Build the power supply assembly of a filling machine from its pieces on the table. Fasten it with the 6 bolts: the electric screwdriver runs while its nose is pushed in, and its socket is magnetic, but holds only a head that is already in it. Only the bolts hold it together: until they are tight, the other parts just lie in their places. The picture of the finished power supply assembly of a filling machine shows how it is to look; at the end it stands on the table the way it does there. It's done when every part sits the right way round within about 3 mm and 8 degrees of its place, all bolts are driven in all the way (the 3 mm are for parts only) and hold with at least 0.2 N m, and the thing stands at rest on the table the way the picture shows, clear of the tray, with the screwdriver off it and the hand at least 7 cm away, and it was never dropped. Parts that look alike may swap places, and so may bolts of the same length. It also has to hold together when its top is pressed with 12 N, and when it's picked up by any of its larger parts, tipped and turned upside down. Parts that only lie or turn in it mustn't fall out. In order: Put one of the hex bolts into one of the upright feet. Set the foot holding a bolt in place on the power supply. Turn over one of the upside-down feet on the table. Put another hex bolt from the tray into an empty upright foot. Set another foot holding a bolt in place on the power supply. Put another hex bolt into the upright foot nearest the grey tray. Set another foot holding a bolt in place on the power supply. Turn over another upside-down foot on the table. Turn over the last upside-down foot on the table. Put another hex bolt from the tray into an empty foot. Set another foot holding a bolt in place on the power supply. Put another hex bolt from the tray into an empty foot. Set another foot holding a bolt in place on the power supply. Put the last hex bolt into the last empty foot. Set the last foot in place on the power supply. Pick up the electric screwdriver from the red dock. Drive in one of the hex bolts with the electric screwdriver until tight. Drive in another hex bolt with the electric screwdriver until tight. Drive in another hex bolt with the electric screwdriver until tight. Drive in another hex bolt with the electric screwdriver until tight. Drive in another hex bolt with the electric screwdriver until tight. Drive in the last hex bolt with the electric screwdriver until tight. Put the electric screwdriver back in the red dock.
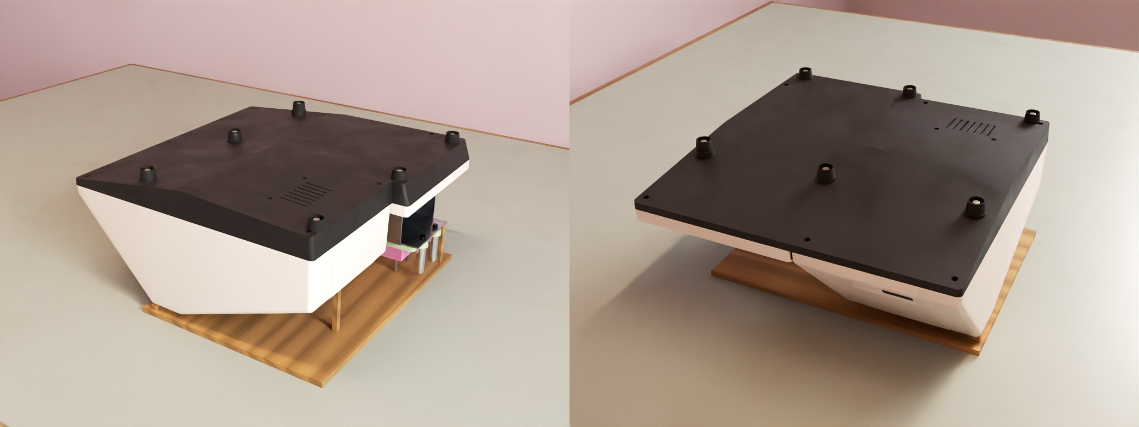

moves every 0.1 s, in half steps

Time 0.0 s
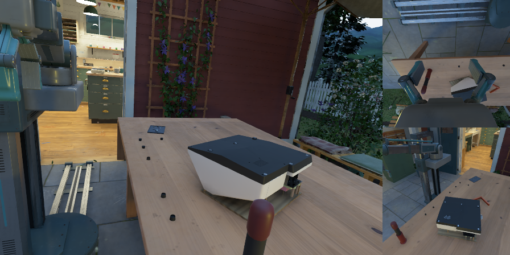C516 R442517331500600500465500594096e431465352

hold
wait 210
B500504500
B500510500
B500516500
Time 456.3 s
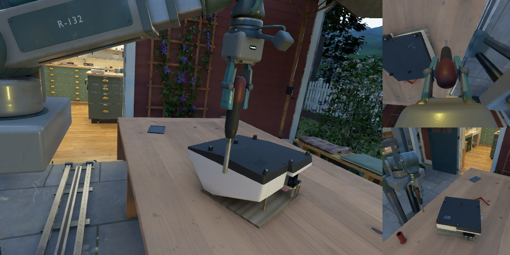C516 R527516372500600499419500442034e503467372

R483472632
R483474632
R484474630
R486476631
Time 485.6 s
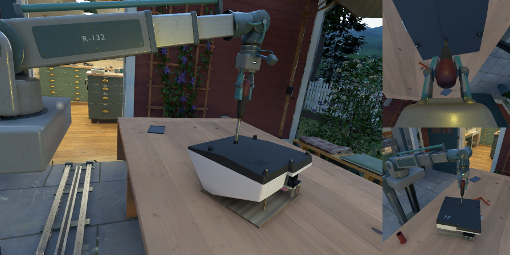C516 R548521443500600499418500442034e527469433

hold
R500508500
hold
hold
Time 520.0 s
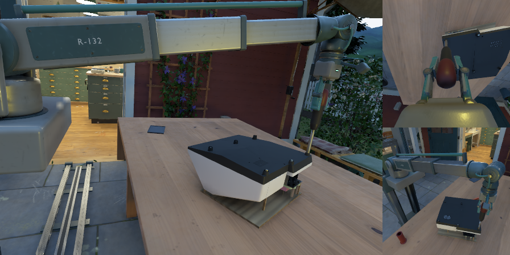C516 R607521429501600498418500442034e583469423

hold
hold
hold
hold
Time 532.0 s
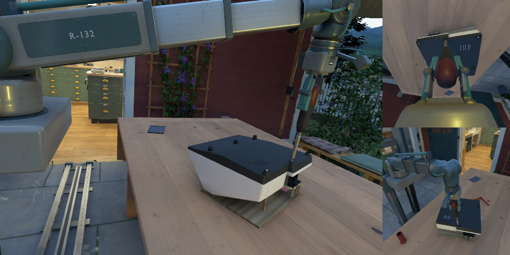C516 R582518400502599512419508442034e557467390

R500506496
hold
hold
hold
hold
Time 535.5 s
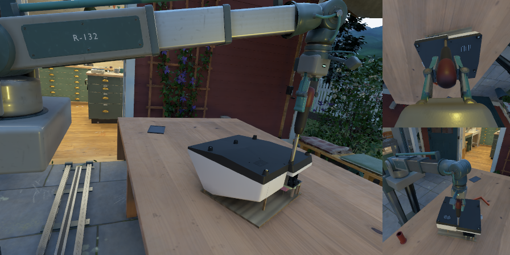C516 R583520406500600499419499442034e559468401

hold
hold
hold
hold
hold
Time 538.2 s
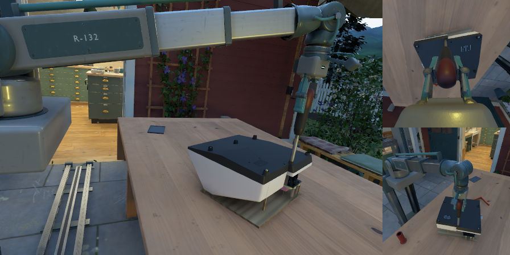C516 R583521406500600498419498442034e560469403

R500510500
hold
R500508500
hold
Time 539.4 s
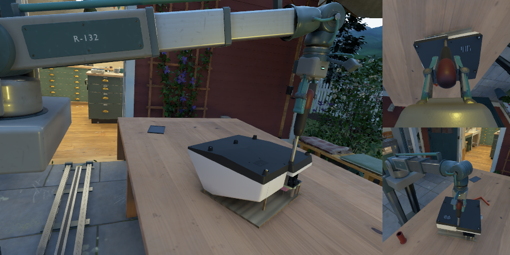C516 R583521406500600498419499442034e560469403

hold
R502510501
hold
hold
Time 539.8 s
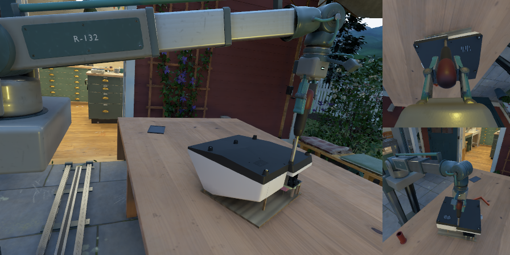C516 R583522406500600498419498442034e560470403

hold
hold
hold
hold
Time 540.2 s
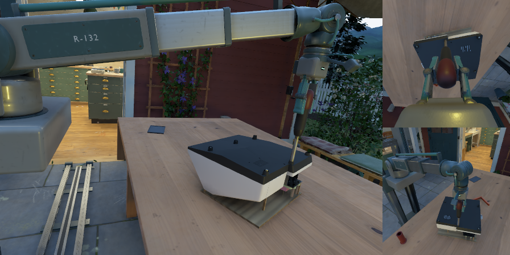C516 R583522406500600498419498442034e560470403

R500510500
hold
hold
hold
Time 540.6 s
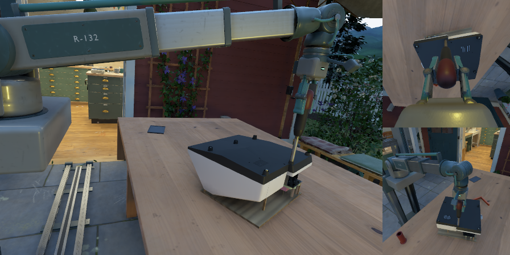C516 R583522406500600498419499441034e560470403

hold
hold
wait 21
R500508500
R502500501
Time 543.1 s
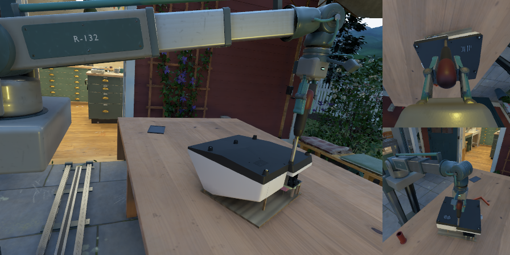C516 R583522406500600498419499442034e560470403

R500490500502502501500
R491478495
R480470486
R458464469
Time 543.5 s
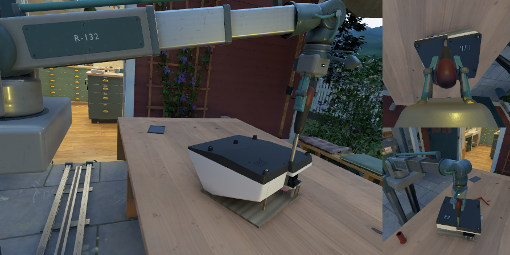C516 R582519405500600499418499442034e558468402

R437462454502500501500
R425468442
R418472438
R416474442502500501500
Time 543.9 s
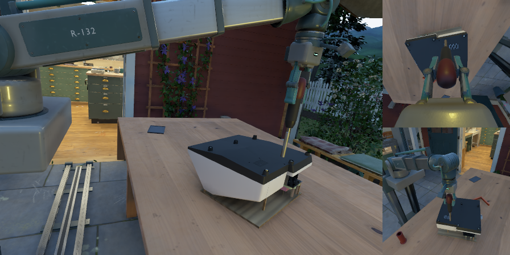C516 R570514397500600499418499442034e548463394

R420480446
R430486452
R441490459500500500500
R453494466
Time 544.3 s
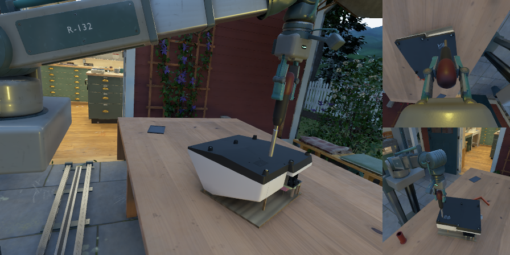C516 R559512389500600500418500442034e537462387

R463496472
R475498479
R483500485
hold
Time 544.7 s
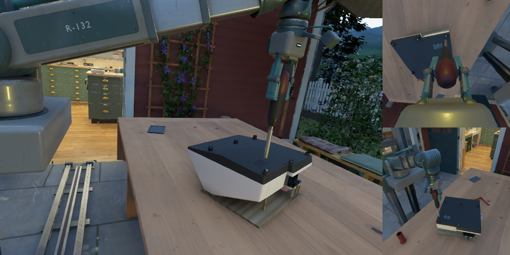C516 R555512386500600500418500442034e532462384

hold
hold
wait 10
R504502498
R511510497498500503500
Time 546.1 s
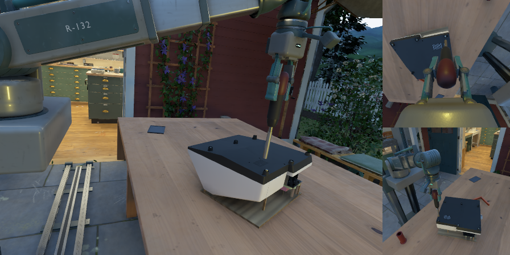C516 R555512385500600500418500442034e532462383

R518518497497500505500
R523522497497500510500
R523522500496500511500
R522520499496500511500
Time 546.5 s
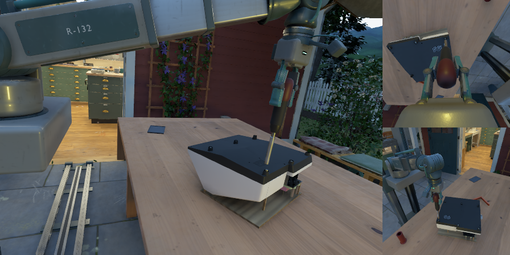C516 R558515385495600498418495442034e537465384

R519518499495500509500
R514516499
R509512501498500503500
R504508500
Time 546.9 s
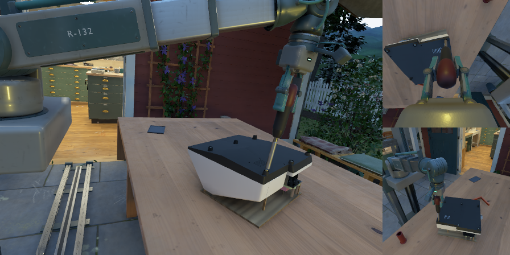C516 R561518385491600496419491442034e541467385

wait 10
R498498499
hold
hold
hold
hold
hold
hold
hold
hold
R500500500
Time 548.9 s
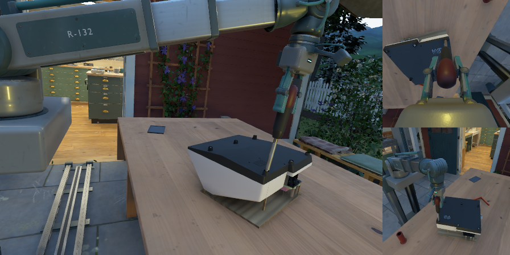C516 R561519385491600496419490442034e542468385

R500502500
R500504500
R498506499
R498508499
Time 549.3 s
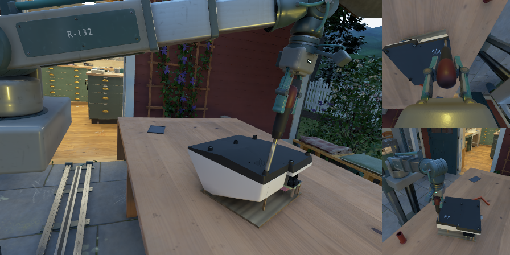C516 R561519385491599496419490443034e542468385

R500508500500500500500
hold
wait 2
R500506500
hold
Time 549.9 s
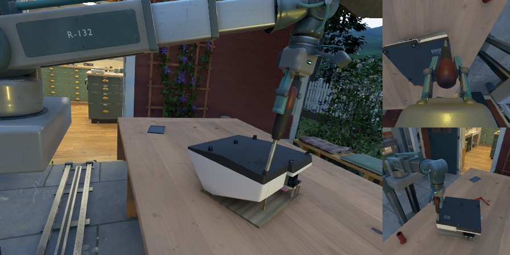C516 R561520385490599495419490443034e542469385

hold
hold
hold
hold
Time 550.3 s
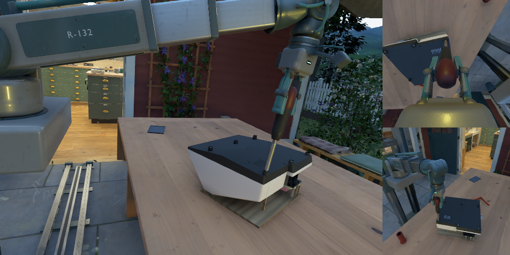C516 R560520385490599496419490442034e542469385

hold
hold
hold
R500504500
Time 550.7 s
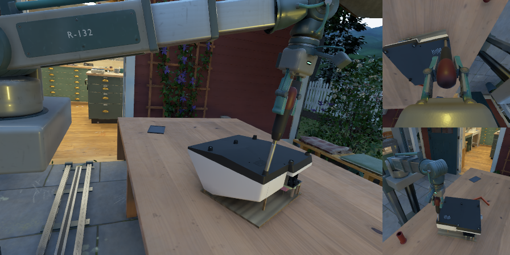C516 R560520385491599496419490442034e542469385

R500506500
hold
R500508500
hold
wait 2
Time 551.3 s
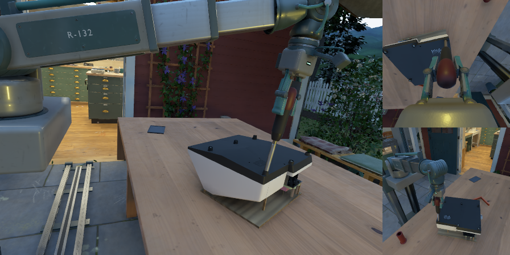C516 R560520385491599496419490442034e542469385

hold
hold
hold
R500506500
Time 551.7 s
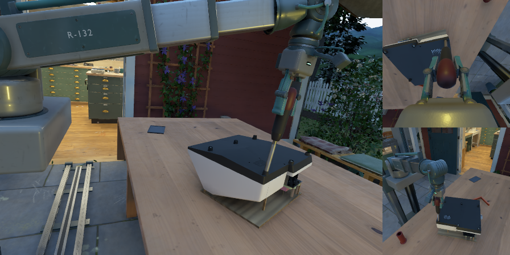C516 R560520385491599496419490442034e542469385

hold
hold
hold
hold
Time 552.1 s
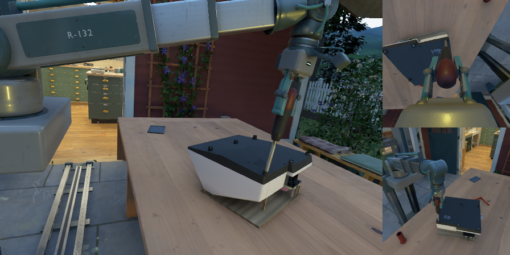C516 R560520385491599496419490442034e542469385

R498504499501500498500
R492504498500500496500
R486504496501500491500
R481504496503500488500
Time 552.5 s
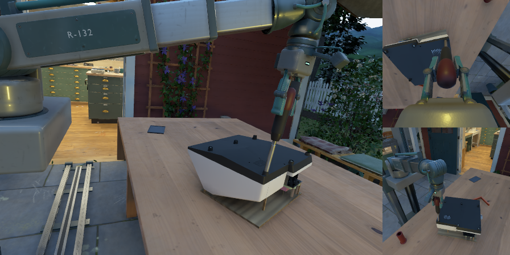C516 R560520385493600496419492442034e540469384

R480504495503500488500
R482504494502500489500
R488504497
R492504498500500496500
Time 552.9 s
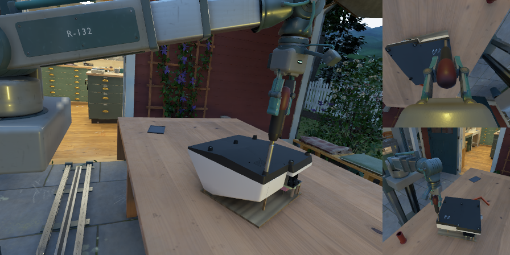C516 R557520384499600498418498442034e534469383

hold
R498504499500500500500
hold
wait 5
R500508500
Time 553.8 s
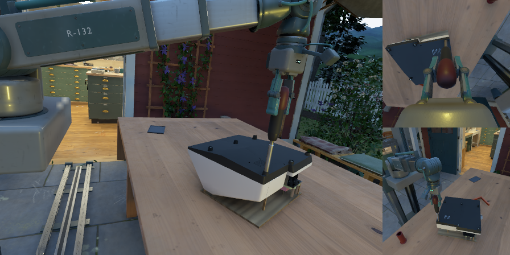C516 R557520384500600498418499442034e533469383

hold
R501508498
hold
R501508498
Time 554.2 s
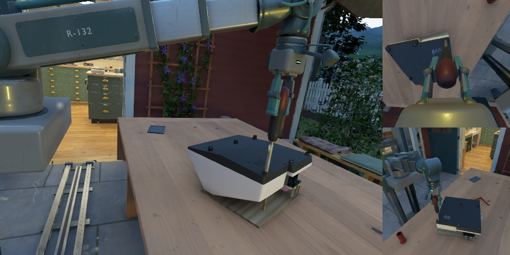C516 R557521384500600498418499442034e533470383

R501508498499500502500
hold
R500508500
hold
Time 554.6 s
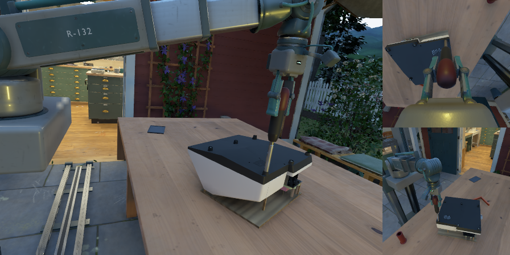C516 R557521384500600498418498442034e533470383

hold
R500508500
hold
hold
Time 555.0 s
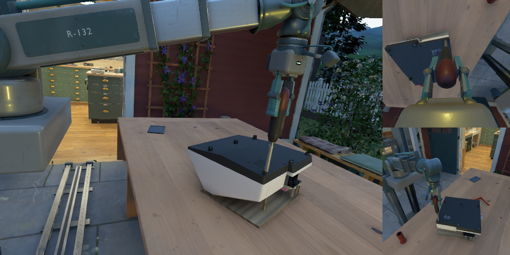C516 R557521384500600498418498442034e533470383

R499508497
hold
hold
R500508500
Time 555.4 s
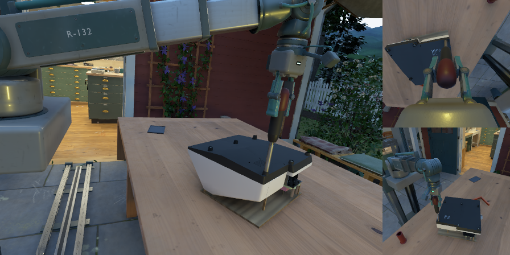C516 R557521384500600498418498442034e533470383

R500508500
hold
hold
R498510499
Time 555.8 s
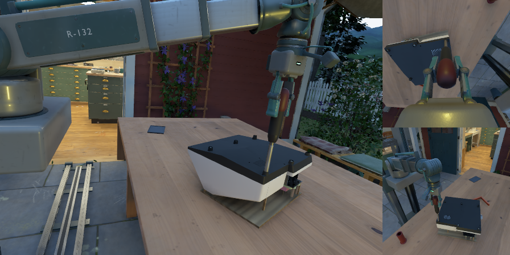C516 R557521384499600498418498442034e533470383

hold
R498508499
hold
R501508498
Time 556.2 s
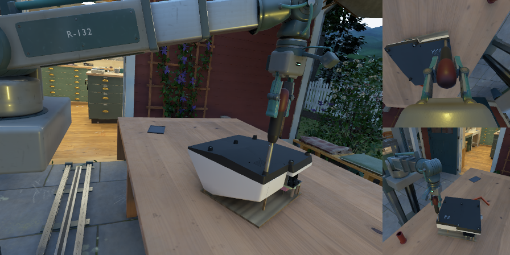C516 R557522384500600498418498442034e533470383

hold
hold
hold
hold
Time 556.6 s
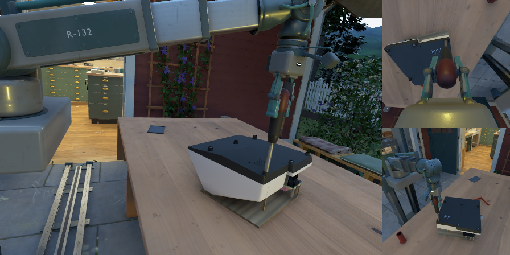C516 R557522384499600498418498442034e533470383

R498508499
hold
hold
R500510500
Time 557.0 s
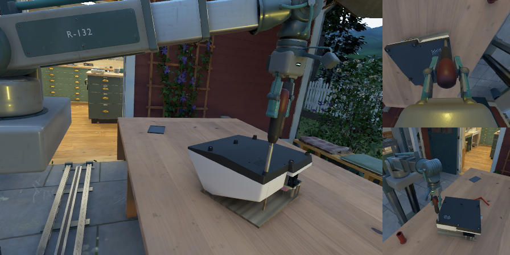C516 R557522384500600498419498442034e533471383

hold
R500508500
hold
hold
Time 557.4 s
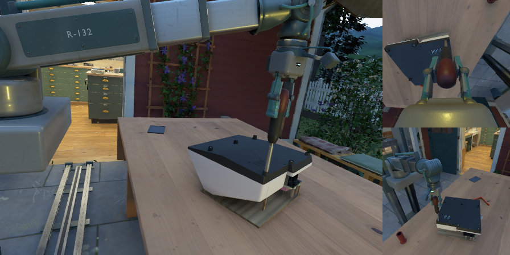C516 R557522384499600498418498442034e533471383

hold
hold
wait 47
R499506497
R500496500502500501500
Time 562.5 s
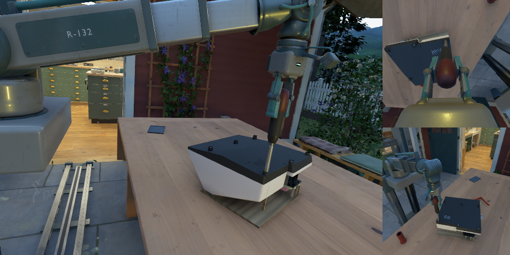C516 R557522384499600498418498442034e533471383

R499482497
R496462491
R489450475
R477448445503500499500
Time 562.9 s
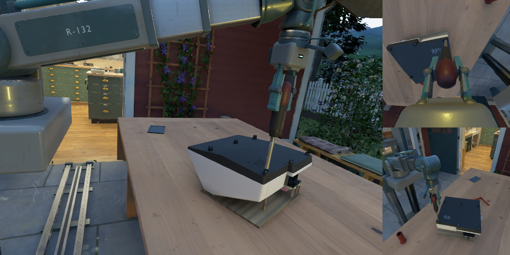C516 R556516382499600498418498442034e533467382

R466460415
R457478391
R452492379
R449504373
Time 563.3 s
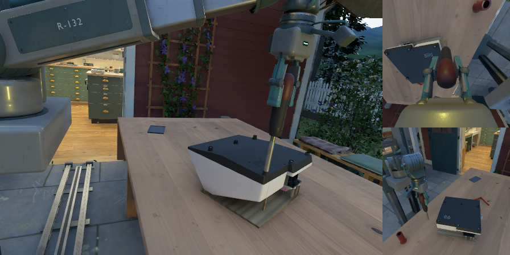C516 R549513365500600500418500442034e527463368

R448512370500500500500
R449520369
R451522370
R451524370
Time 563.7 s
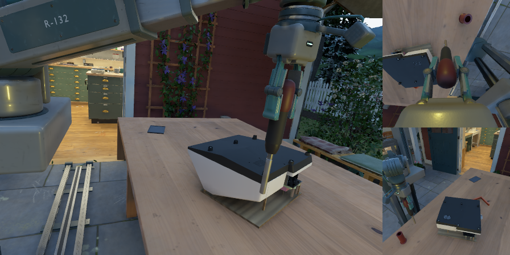C516 R542516345500600500418500442034e519466351

R453524375
R456528384
R463532397
R470536413
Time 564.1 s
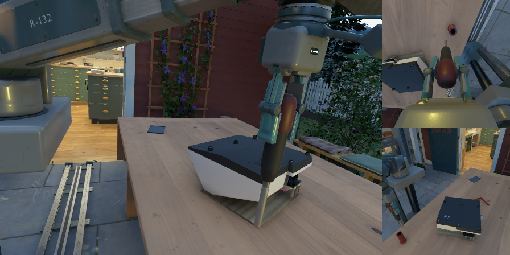C516 R535521327500600500418500442034e513470336

R476536430
R483536450
R490534466
R494528483
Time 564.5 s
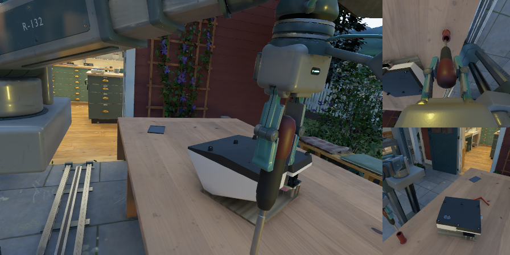C516 R532527319500600500418500442034e510475328

R496518491
R498510496
hold
hold
